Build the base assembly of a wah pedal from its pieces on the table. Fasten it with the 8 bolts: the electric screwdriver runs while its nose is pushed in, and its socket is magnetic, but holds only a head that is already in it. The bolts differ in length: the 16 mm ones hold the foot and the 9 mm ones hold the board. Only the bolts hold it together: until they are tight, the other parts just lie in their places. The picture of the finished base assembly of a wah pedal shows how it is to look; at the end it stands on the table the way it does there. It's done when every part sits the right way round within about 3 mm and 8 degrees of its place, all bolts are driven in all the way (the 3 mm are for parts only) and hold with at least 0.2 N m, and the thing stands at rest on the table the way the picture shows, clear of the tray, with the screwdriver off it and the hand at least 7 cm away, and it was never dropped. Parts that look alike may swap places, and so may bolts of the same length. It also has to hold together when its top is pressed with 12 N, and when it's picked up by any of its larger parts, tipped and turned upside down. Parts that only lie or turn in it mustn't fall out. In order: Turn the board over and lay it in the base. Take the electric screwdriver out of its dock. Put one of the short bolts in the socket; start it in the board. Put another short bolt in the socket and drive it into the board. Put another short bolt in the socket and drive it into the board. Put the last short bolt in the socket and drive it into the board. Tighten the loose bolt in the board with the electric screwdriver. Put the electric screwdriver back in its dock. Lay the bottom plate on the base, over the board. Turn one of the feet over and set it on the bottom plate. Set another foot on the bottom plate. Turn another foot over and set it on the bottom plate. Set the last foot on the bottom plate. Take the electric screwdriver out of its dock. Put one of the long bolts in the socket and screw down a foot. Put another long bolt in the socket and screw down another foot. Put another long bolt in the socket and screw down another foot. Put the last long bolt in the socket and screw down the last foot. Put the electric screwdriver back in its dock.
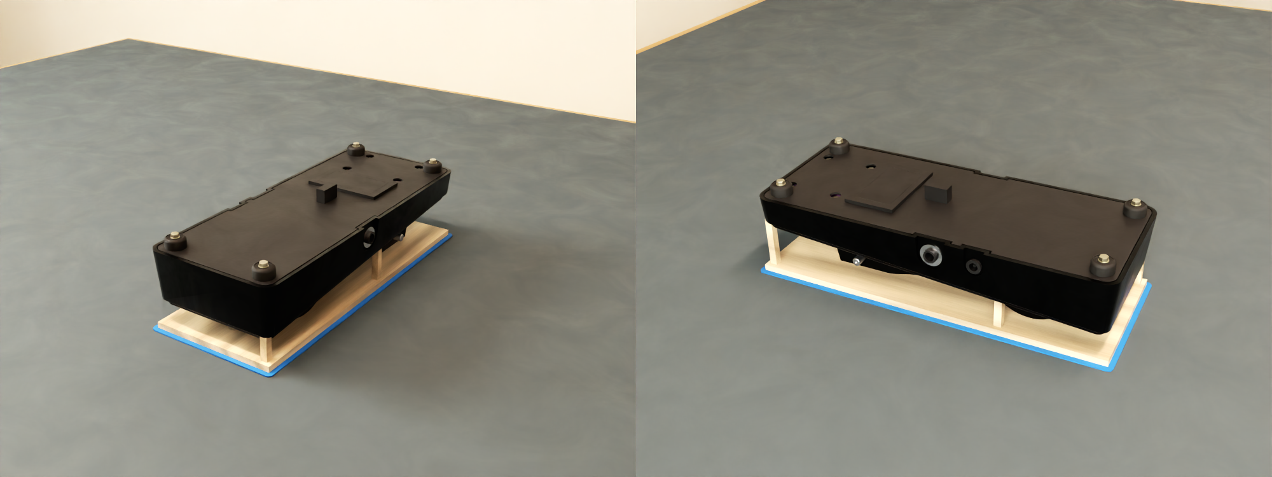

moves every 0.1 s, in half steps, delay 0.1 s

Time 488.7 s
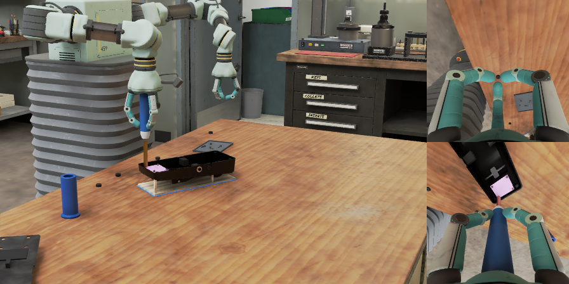C515 R453595666499600501451500413023t500483645i517508646m482511646e384527667 L512612842500600500599500486012t500514633i512493633m488493633e497527905

R492542495
Re496534498
Le500498500
hold
R492538495
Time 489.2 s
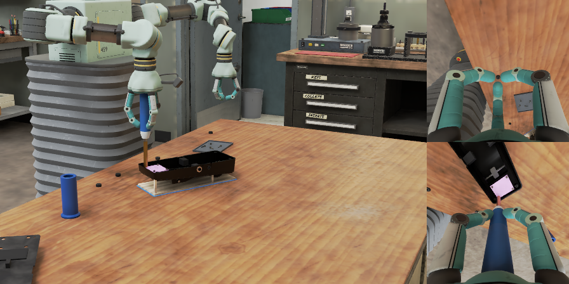C515 R453595666499600501450500413023t500483645i517509646m482511646e384529667 L512612842500600500599500486012t500514633i512493633m488493633e497527905

R494526498
R496514498
R498502500
R498492500i468483476
R498484502
